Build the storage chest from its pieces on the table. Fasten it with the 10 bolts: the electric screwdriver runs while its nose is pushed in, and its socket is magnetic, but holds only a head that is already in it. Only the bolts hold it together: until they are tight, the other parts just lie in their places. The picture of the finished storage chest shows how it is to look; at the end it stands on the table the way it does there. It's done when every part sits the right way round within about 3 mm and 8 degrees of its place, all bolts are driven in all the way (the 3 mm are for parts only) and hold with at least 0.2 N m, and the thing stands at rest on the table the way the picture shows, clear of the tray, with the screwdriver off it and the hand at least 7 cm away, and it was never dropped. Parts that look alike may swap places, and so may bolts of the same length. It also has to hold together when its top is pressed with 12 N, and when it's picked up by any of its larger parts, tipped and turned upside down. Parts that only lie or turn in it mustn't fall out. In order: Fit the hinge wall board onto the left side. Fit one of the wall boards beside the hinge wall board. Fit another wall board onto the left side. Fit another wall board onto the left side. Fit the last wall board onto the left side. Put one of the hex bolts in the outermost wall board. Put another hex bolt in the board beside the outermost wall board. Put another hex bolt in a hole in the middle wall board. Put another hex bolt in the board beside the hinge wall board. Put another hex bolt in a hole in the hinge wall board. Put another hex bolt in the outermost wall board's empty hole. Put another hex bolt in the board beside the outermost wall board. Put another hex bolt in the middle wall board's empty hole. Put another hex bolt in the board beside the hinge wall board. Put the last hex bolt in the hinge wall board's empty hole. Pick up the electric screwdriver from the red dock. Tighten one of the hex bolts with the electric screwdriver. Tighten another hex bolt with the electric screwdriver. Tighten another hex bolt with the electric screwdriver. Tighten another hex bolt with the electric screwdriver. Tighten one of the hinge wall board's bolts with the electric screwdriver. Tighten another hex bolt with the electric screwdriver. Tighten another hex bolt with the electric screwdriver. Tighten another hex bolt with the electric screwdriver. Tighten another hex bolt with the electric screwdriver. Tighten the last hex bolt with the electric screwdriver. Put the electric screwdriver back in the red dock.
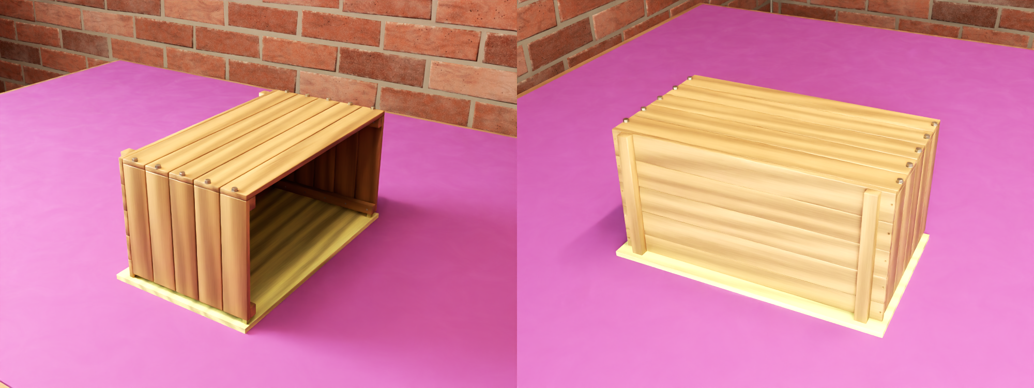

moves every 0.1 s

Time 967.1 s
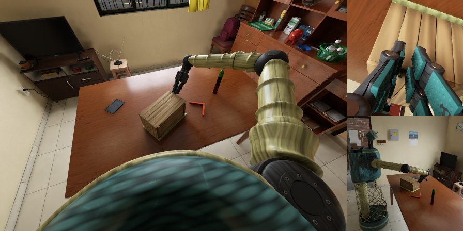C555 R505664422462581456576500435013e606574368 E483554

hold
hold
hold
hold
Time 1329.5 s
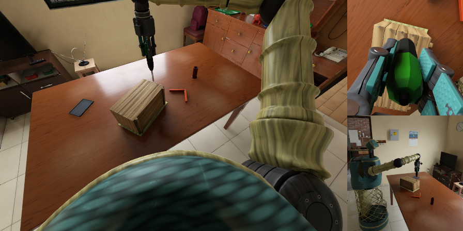C555 R469581406499600501585501448031e582523365 E483554

R513502494
R507501496e507504499
R502501498
R500502500
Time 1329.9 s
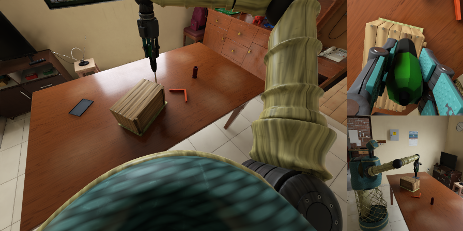C555 R472582404499600500585501448031e586524364 E483554

R500501500
R500502500
R500503499
R500505499
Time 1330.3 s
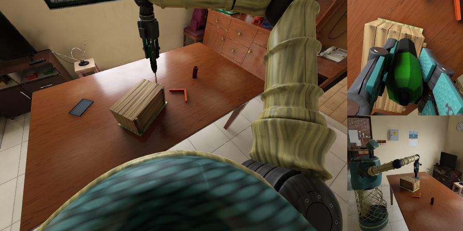C555 R472583405499600500585501448031e586524364 E483554

R500506499
R500506500
hold
hold
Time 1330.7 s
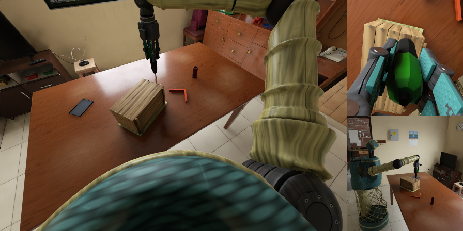C555 R473584405499600501585501448031e586524364 E483554

hold
R500504500
hold
hold
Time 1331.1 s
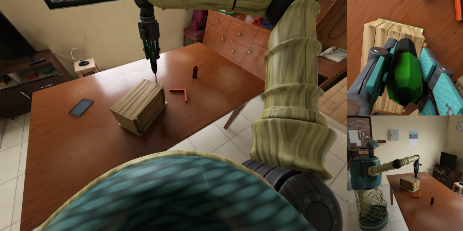C555 R473584405499600501585501448031e587524364 E483554

hold
hold
R499505500
hold
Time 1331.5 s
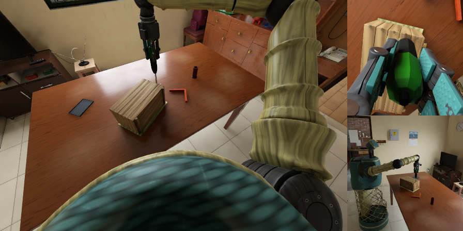C555 R473584405499600501585501448031e587524364 E483554

R500505500
R500505500
hold
hold
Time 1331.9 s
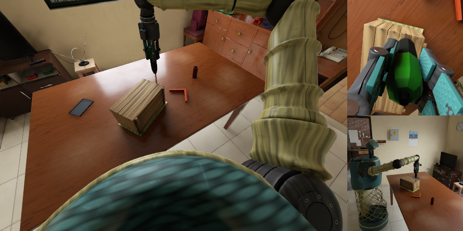C555 R473584405499600501585501448031e587525364 E483554

R499505501
hold
hold
R500505500
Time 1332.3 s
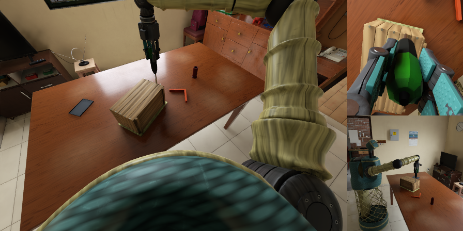C555 R473585405499600500585501448031e586525364 E483554

hold
R500505500
hold
hold
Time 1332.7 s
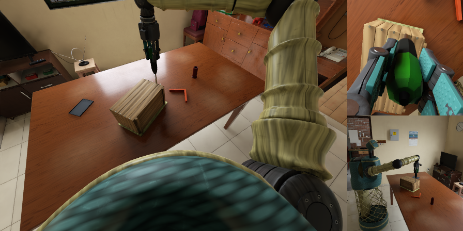C555 R473585405499600500585501448031e587525364 E483554

hold
R500505500
hold
R500506500
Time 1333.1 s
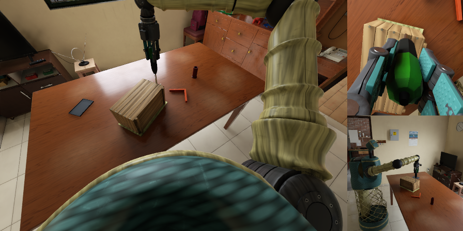C555 R473585405499600500585501448031e587525364 E483554

hold
hold
R499506500
hold
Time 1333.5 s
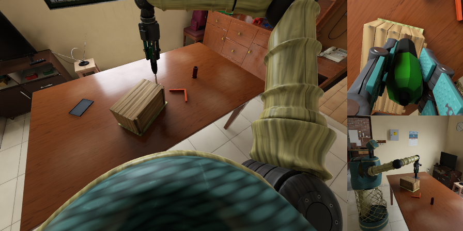C555 R473585405499600500585501448031e587525364 E483554

hold
hold
R500506500
hold
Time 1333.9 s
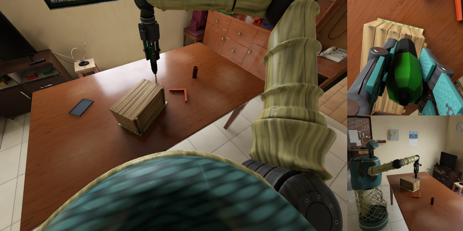C555 R473585405499600501585501448031e587525364 E483554

hold
hold
R500506500
hold
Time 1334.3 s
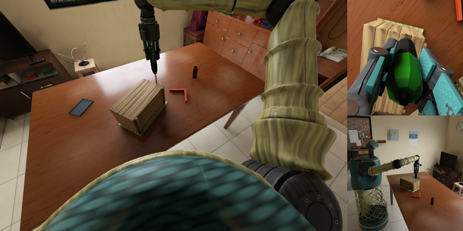C555 R473585405499600501585501448031e587525364 E483554

hold
hold
hold
R500506500
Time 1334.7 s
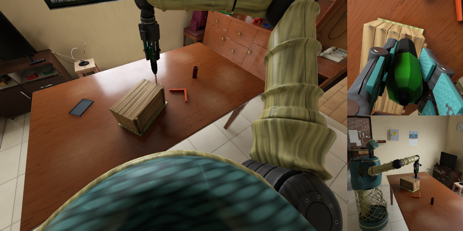C555 R473585405499600501585501448031e587525364 E483554

hold
R500507500
hold
hold
